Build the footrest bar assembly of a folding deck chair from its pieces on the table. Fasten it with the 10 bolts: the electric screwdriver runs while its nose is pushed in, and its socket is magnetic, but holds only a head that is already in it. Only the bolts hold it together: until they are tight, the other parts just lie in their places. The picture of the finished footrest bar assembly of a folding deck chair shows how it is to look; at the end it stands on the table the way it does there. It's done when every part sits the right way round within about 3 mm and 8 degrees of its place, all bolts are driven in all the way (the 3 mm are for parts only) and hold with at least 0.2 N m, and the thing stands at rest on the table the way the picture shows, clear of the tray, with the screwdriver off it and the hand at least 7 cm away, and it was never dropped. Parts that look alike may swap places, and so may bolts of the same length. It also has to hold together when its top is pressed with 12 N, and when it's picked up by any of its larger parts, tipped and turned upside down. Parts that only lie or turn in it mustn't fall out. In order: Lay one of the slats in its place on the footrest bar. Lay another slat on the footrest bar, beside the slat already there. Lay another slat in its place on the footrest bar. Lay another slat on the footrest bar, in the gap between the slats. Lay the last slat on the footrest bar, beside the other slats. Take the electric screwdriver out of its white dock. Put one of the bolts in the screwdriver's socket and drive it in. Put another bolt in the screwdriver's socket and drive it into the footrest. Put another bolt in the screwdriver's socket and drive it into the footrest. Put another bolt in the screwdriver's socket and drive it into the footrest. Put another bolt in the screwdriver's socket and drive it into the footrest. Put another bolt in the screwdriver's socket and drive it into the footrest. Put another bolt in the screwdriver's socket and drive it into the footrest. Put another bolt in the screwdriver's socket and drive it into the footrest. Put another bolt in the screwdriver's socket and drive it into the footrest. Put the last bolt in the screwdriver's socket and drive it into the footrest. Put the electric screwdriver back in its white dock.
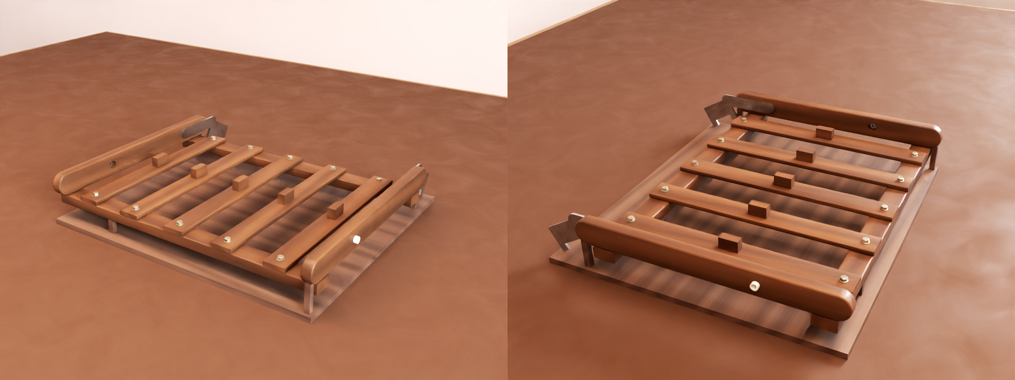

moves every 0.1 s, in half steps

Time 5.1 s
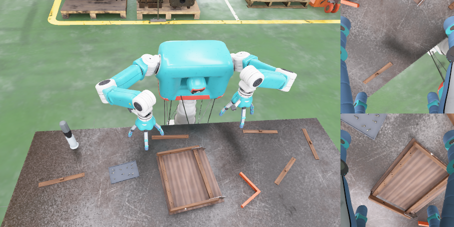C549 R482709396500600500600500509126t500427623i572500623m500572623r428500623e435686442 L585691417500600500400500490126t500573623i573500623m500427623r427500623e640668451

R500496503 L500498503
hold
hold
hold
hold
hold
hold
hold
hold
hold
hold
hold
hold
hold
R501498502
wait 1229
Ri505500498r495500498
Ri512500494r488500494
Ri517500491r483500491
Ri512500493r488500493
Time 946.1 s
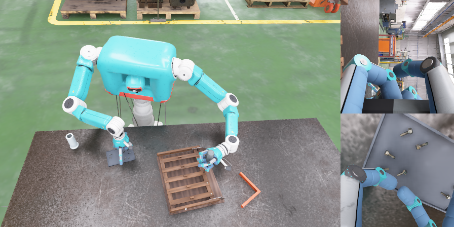C549 R448772415508600500400508500006t500490611i596500609m500510611r404500608e382727452 L543733371418501442542431441000t500503615i506500578m500489577r492500577e595734474

Li502500435m502488440r486498440
Li498500438m502488440r487498439
Li502500435m502488440r486498440
Li506500432m502488440r487498439
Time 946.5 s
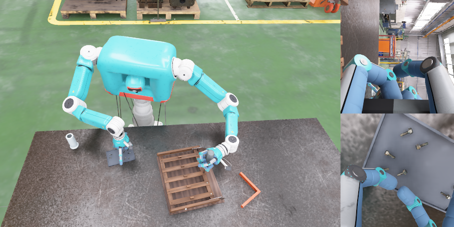C549 R448772415508600500400508500006t500490611i596500609m500510611r404500608e382727452 L543733371419501442542431441000t500503615i506500578m500489577r492500577e595734474

Li510500433m502488440r486498440e491518504
Li511500434m502488440r487498439
Li510500435m502488440r486498440
Li510500436m502488440r487498439
Li513500436m502488440r486498440
Li513500437m502488440r487498439
Li511500436m502488440r486498440
Li511500437m502488440r487498439
Li515500439m502488440r486498440
Lm502488440r487498439
Li515500440m502488440r486498440
Li514500441m502488440r487498439
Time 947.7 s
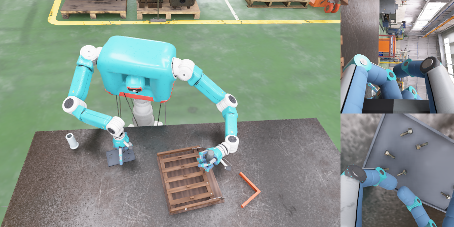C549 R448772415508600500400508500006t500490611i596500609m500510611r404500608e382727452 L543733371419501442542431441000t500503615i506500578m500489577r492500577e594736474

Lm502488440r486498440
Li514500438m502488440r487498439
Li515500439m502488440r486498440
Lm502488440r487498439
Li514500440m502488440r486498440
Lm502488440r487498439
Li514500438m502488440r486498440
Li515500439m502488440r487498439
Lm502488440r486498440
Li514500440m502488440r487498439
Lm502488440r486498440
Lm502488440r487498439
Li514500438m502488440r486498440
Lm502488440r487498439
Lm502488440r486498440
Li514500440m502488440r487498439
L502500503m502488440r486498440
L503496500503500500500i514500438m502488440r487498439
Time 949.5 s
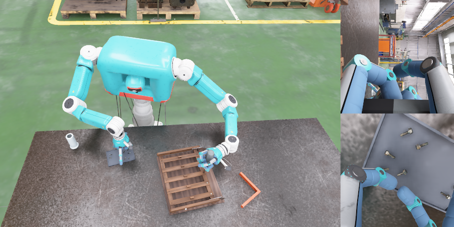C549 R448772415508600500400508500006t500490611i596500609m500510611r404500608e382727452 L543733372418501442541431441000t500503615i506500578m500489577r492500577e594736474

L506494498506498501500m502488440r486498440
L510496493509498506500i515500440m502488440r487498439
L515496487513500508500i513500438m502488440r486498440
L517498483516500509500m502488440r487498439
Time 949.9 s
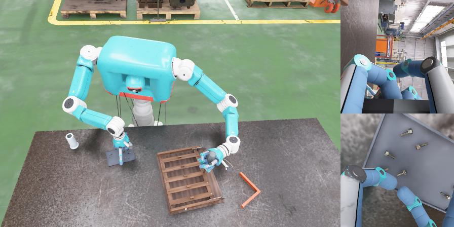C549 R448772415508600500400508500006t500490611i596500609m500510611r404500608e382727452 L545733369419501442545436437000t500503615i506500578m500489577r492500577e594735473

L516498481517500510500i514500441m502488440r486498440
L515500482517500510500t500501500i515500439m502488440r487498439
L515500482516500509500m502488440r486498440
L515500482516500509500i514500438m502488440r487498439
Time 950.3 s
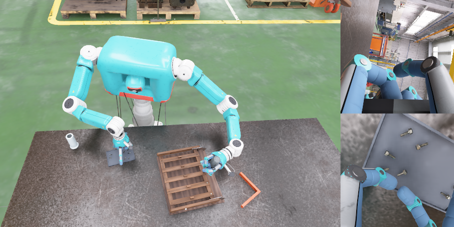C549 R448772415508600500400508500006t500490611i596500609m500510611r404500608e382727452 L548733365419501442550448430001t500503615i506500578m500489577r492500577e593734469

L516502481516500509500i514500440m502488440r486498440
L514496485515500507500t500499500m502488440r487498439
L510482490511500505500t500499500m502488440r486498440
L507468495507502503500i510500435m502488440r487498439
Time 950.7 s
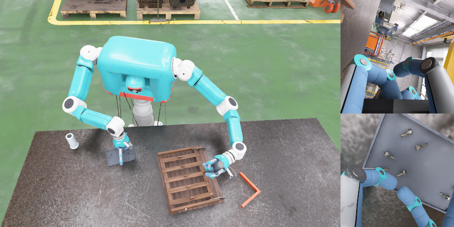C549 R448772415508600500400508500006t500490611i596500609m500510611r404500608e382727452 L551734361419501441553459426000t500503615i506500578m500489577r492500577e592732466

R500496503 L503456500503502500500i512500436m502488440r486498440
L498466504m502488440r487498439
L500482503i512500437m502488440r486498440
L500492503i512500438m502488440r487498439
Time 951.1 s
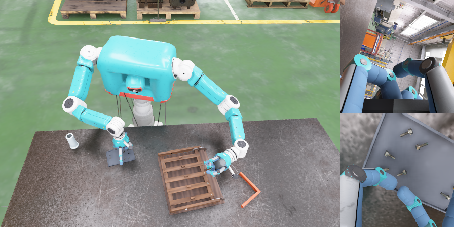C549 R448772415508600500400508500006t500490611i596500609m500510611r404500608e382727452 L551728361419501442553460425000t500503615i506500578m500489577r492500577e593729465

Lt500500499i516500440m502488440r486498440
Li514500438m502488440r487498439
Lm502488440r486498440
Lt500501500i515500440m502488440r487498439
Lt500500501i513500438m502488440r486498440
Li513500439m502488440r487498439
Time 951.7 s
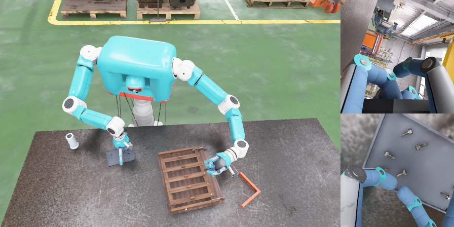C549 R448772415508600500400508500006t500490611i596500609m500510611r404500608e382727452 L551728361419501442553460425000t500503615i506500578m500489577r492500577e593729465

Lt500499500m502488440r486498440
Li515500440m502488440r487498439
Lm502488440r486498440
Lm502488440r487498439
Lm502488440r486498440
Li513500438m502488440r487498439
Li514500440m502488440r486498440
Lt500501501i513500438m502488440r487498439
Li513500439m502488440r486498440
Lt500502502i514500441m502488440r487498439
Li515500440m502488440r486498440
Lm502488440r487498439
Lt500499499m502488440r486498440
Lt500499498i514500440m502488440r487498439
Li513500438m502488440r486498440
Li514500440m502488440r487498439
Li514500441m502488440r486498440
Li514500440m502488440r487498439
Li514500438m502488440r486498440
Li515500440m502488440r487498439
Li514500438m502488440r486498440
Li515500440m502488440r487498439
Lm502488440r486498440
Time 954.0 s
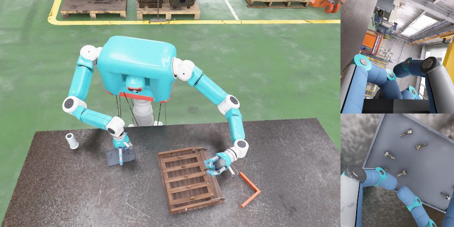C549 R448772415508600500400508500006t500490611i596500609m500510611r404500608e382727452 L551728361419501442553460425000t500503614i506500578m500489577r492500577e593729465

Li513500438m502488440r487498439
Li513500439m502488440r486498440
Li514500441m502488440r487498439
Li515500440m502488440r486498440
Lm502488440r487498439
Li514500438m502488440r486498440
Li513500439m502488440r487498439
Li514500440m502488440r486498440
Lm502488440r487498439
Li516500440m502488440r486498440
Li514500438m502488440r487498439
Li515500440m502488440r486498440
Li514500438m502488440r487498439
Li515500440m502488440r486498440
Lm502488440r487498439
Li513500438m502488440r486498440
Li513500439m502488440r487498439
Li514500441m502488440r486498440
Li515500440m502488440r487498439
Lm502488440r486498440
Li514500438m502488440r487498439
Li513500439m502488440r486498440
Li514500440m502488440r487498439
Lm502488440r486498440
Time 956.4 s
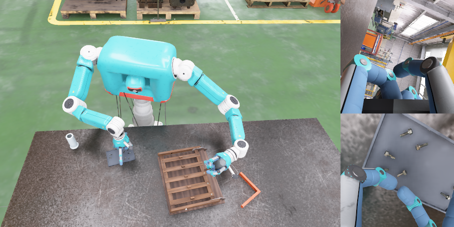C549 R448772415508600500400508500006t500490611i596500609m500510611r404500608e382727452 L551728361419501442553460425000t500503614i506500578m500489577r492500577e593729465

Li516500440m502488440r487498439
Li514500438m502488440r486498440
Li515500440m502488440r487498439
Li514500438m502488440r486498440
Lm502488440r487498439
Li515500440m502488440r486498440
Li513500438m502488440r487498439
Li513500439m502488440r486498440
Li514500441m502488440r487498439
Li515500440m502488440r486498440
Lm502488440r487498439
Li514500438m502488440r486498440
Li513500439m502488440r487498439
Li514500440m502488440r486498440
Li514500441m502488440r487498439
Li514500440m502488440r486498440
Li514500438m502488440r487498439
Li515500440m502488440r486498440
Li514500438m502488440r487498439
Lm502488440r486498440
Li515500440m502488440r487498439
Li513500438m502488440r486498440
Li513500439m502488440r487498439
Li514500441m502488440r486498440
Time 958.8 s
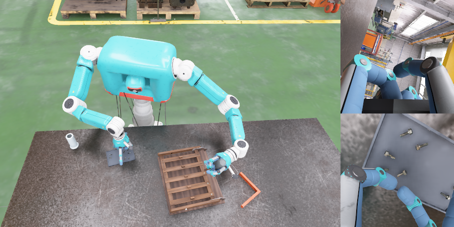C549 R448772415508600500400508500006t500490611i596500609m500510611r404500608e382727452 L551728361419501442553460425000t500503614i506500578m500489577r492500577e593729465

Li515500440m502488440r487498439
Lm502488440r486498440
Li514500438m502488440r487498439
Li513500439m502488440r486498440
Li514500440m502488440r487498439
Li514500441m502488440r486498440
Li514500440m502488440r487498439
Li514500438m502488440r486498440
Li515500440m502488440r487498439
Li514500438m502488440r486498440
Li515500440m502488440r487498439
Li514500438m502488440r486498440
Li515500440m502488440r487498439
Li514500438m502488440r486498440
Li515500440m502488440r487498439
Li514500438m502488440r486498440
Li515500440m502488440r487498439
Li514500438m502488440r486498440
Li515500440m502488440r487498439
Li514500438m502488440r486498440
Li515500440m502488440r487498439
Li514500438m502488440r486498440
Li515500440m502488440r487498439
Li514500438m502488440r486498440
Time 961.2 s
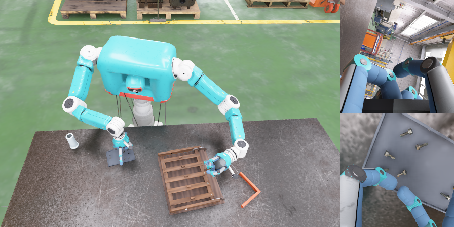C549 R448772415508600500400508500006t500490611i596500609m500510611r404500608e382727452 L551728361419501442553460425000t500503614i506500578m500489577r492500577e593729465

Li515500440m502488440r487498439
Li514500438m502488440r486498440
Li515500440m502488440r487498439
Li514500438m502488440r486498440
Li515500440m502488440r487498439
Li514500438m502488440r486498440
Li515500440m502488440r487498439
Li514500438m502488440r486498440
Li515500440m502488440r487498439
Li514500438m502488440r486498440
Li515500440m502488440r487498439
Li514500438m502488440r486498440
Li515500440m502488440r487498439
Li514500438m502488440r486498440
Li515500440m502488440r487498439
Li514500438m502488440r486498440
Li515500440m502488440r487498439
Li514500438m502488440r486498440
Li515500440m502488440r487498439
Li514500438m502488440r486498440
Li515500440m502488440r487498439
Li514500438m502488440r486498440
Li515500440m502488440r487498439
Li514500438m502488440r486498440
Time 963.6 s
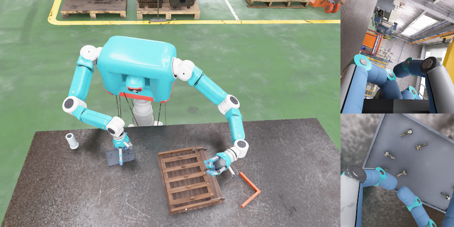C549 R448772415508600500400508500006t500490611i596500609m500510611r404500608e382727452 L551728361419501442553460425000t500503614i506500578m500489577r492500577e593729465

Li515500440m502488440r487498439
Li514500438m502488440r486498440
Li515500440m502488440r487498439
Li514500438m502488440r486498440
Li515500440m502488440r487498439
Li514500438m502488440r486498440
Li515500440m502488440r487498439
Li514500438m502488440r486498440
Li515500440m502488440r487498439
Li514500438m502488440r486498440
Li515500440m502488440r487498439
Li514500438m502488440r486498440
Li515500440m502488440r487498439
Li514500438m502488440r486498440
Li515500440m502488440r487498439
R501498502 Li514500438m502488440r486498440
R500506500 Li515500440m502488440r487498439
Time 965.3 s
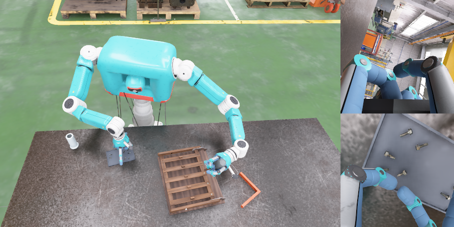C549 R448772415508600500400508500006t500490611i596500609m500510611r404500608e382727452 L551728361419501442553460425000t500503614i506500578m500489577r492500577e593729465

R499514498 Li514500438m502488440r486498440
R497518500 Li515500440m502488440r487498439
R497516500 Li514500438m502488440r486498440
R498512501 Li515500440m502488440r487498439
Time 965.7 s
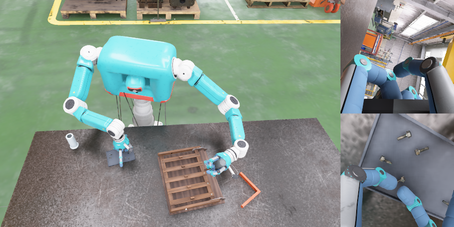C549 R447776414508600500400508500006t500490611i596500609m500510611r404500608e382729453 L551728361419501442553460425000t500503614i506500578m500489577r492500577e593729465

R498506501 Li514500438m502488440r486498440
R498502501 Li515500440m502488440r487498439
R498500501501500504500 Li514500438m502488440r486498440
R497500502500500510500 Li515500440m502488440r487498439
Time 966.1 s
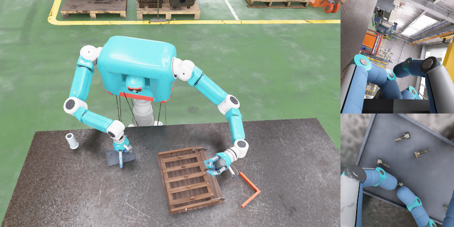C549 R447778414507600500400507500006t500490611i596500609m500509611r404500608e383729453 L551728361419501442553460425000t500503614i506500578m500489577r492500577e593729465

R494498502500500510500 Li514500438m502488440r486498440
R494496502500500510500 Li515500440m502488440r487498439
R498496504499500508500 Li514500438m502488440r486498440
Li515500440m502488440r487498439
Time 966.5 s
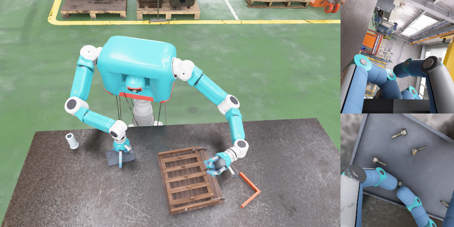C549 R446778414500600500400500500006t500490611i596500609m500509611r404500608e385728452 L551728361419501442553460425000t500503614i506500578m500489577r492500577e593729465

R502498506 Li514500438m502488440r486498440
R501500504 Li515500440m502488440r487498439
R500502503 Li514500438m502488440r486498440
Li515500440m502488440r487498439
R500502503 Li514500438m502488440r486498440
Rt500499501 Li515500440m502488440r487498439
Rt500499502 Li514500438m502488440r486498440
Rm500501502 Li515500440m502488440r487498439
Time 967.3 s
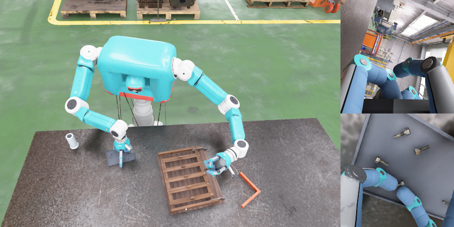C549 R446778415500600499400500500005t500491610i596500609m500509611r404500608e385728452 L551728361419501442553460425000t500503614i506500578m500489577r492500577e593729465

Li514500438m502488440r486498440
Li515500440m502488440r487498439
Li514500438m502488440r486498440
Rt500498502 Li515500440m502488440r487498439
Li514500438m502488440r486498440
Rt500501502m500499502 Li515500440m502488440r487498439
R500500503t500504501m500496501 Li514500438m502488440r486498440
Rm500495500 Li515500440m502488440r487498439
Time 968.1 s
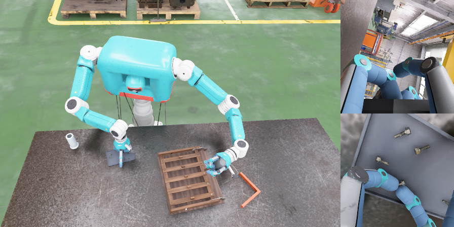C549 R446778415499600499400499500000t500494611i596500609m500507611r404500608e385728452 L551728361419501442553460425000t500503614i506500578m500489577r492500577e593729465

Rt500505500m500495500 Li514500438m502488440r486498440
Rt500503497i499500501m500495496r501500501 Li515500440m502488440r487498439
Ri498500502r503500503 Li514500438m502488440r486498440
Ri497500502 Li515500440m502488440r487498439
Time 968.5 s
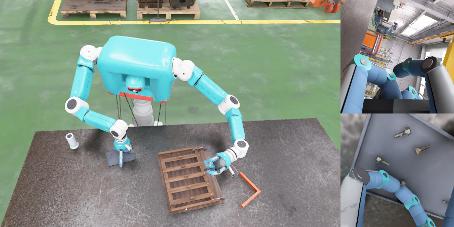C549 R446778415499600499400499500000t500494610i595500610m500506610r405500610e385728452 L551728361419501442553460425000t500503614i506500578m500489577r492500577e593729465

Ri497500502r505500504 Li514500438m502488440r486498440
Ri498500502m500494497 Li515500440m502488440r487498439
Rt500504498i495500504m500494496r504500503 Li514500438m502488440r486498440
Rt500505497m500493495r505500503 Li515500440m502488440r487498439
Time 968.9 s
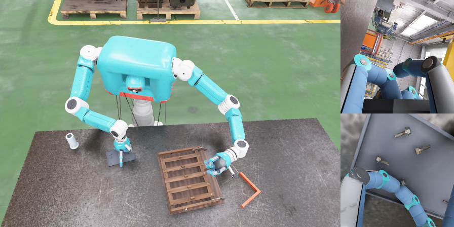C549 R446778415499600499400499500000t500494610i591500613m500506610r409500613e385728452 L551728361419501442553460425000t500503614i506500578m500489577r492500577e593729465

R500496503i496500503m500492495r505500504 Li514500438m502488440r486498440
R500490503i497500502m500492494r505500504 Li515500440m502488440r487498439
R498482501t500506496i497500502m500491493r505500503 Li514500438m502488440r486498440
R500476500500500500500t500507495i496500502m500489492r503500502 Li515500440m502488440r487498439
